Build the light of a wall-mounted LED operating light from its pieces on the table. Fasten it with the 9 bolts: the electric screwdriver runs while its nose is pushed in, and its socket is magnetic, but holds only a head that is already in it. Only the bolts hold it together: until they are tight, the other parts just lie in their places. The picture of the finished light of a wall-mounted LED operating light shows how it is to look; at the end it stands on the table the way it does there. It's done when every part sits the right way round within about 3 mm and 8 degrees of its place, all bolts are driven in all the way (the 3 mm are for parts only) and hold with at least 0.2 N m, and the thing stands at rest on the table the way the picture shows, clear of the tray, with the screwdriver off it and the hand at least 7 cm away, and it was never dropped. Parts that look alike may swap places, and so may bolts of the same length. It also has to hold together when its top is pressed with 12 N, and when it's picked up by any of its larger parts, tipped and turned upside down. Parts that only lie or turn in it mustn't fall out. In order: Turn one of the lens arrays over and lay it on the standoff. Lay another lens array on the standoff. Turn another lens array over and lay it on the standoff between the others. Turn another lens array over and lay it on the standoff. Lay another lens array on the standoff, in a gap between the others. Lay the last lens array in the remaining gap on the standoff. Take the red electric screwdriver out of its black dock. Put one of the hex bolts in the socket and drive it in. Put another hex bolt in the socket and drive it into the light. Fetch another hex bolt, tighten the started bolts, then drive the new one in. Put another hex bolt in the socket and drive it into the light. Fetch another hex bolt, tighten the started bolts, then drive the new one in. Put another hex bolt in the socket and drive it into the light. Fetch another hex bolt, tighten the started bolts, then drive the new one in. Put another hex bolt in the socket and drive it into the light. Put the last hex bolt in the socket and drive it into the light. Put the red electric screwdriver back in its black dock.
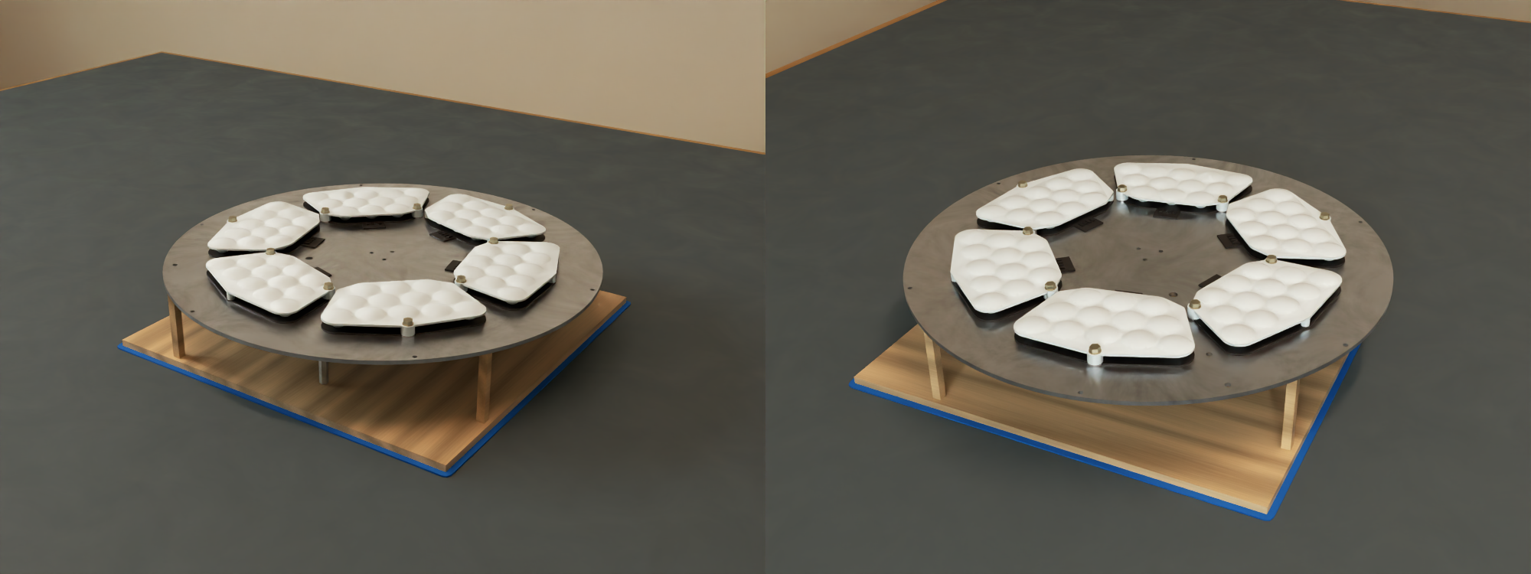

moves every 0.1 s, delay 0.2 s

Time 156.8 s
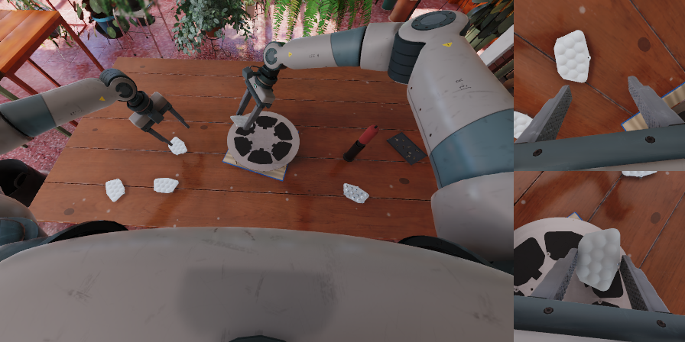C564 R485643377459590484457496590065e578550343 L417653367520598507568481571088e352571297

R505515510514475478500 L493519498
R505518507510481483500 L499511498
R504520504506487488500 L501506498
R503519502503493493500
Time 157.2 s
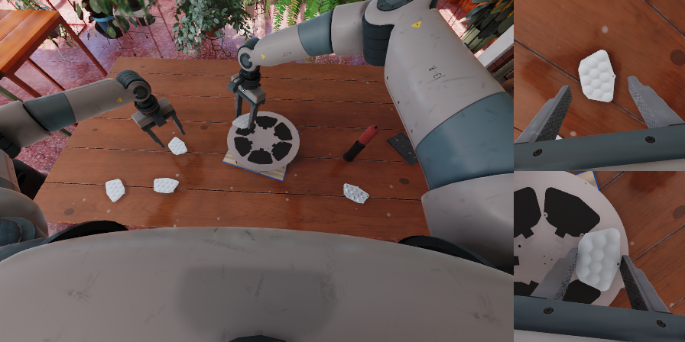C564 R487647381488599495429495570065e560542344 L410661367501600500576499565088e357574302

R502515500
R502510499501499499500
hold
hold
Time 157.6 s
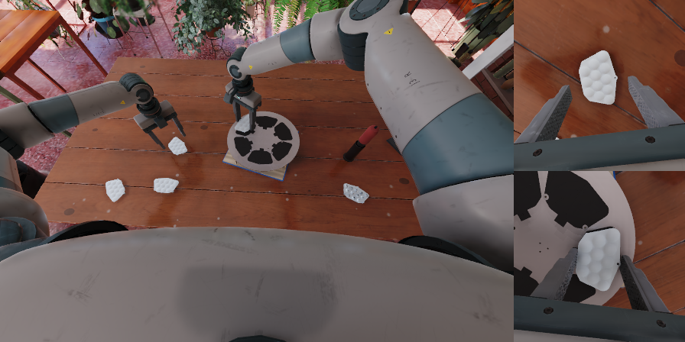C564 R487653382499600499421500561065e552545344 L409662367501600500576499565088e357575302

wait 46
L501499499
R501500499 L501502499
R501502499 L501506499
R501505499 L502512498
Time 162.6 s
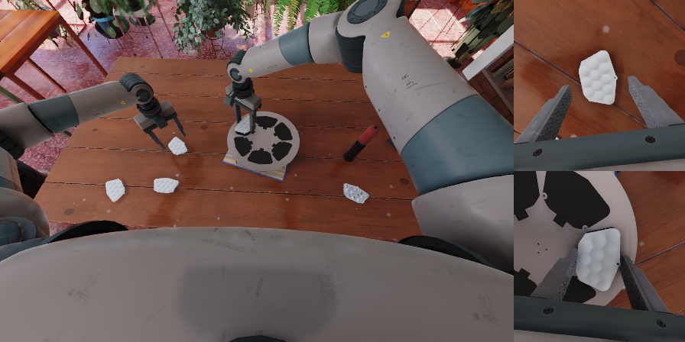C564 R487655382500600500421500561065e552546344 L410662367501600500576499565088e357575302

R501507499500500499500 L502516498
R501507499 L502518498
R501505498 L501517498500499501500
R501504498 L500515498
